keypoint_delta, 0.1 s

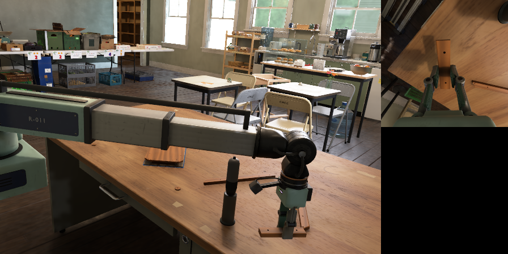R 275 490 703, 1 100 0, -8 0 100, 24. Base. Camera 578, 2 31 95, 100 -6 0

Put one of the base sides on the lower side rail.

R480441529497500525501500477 B500500500
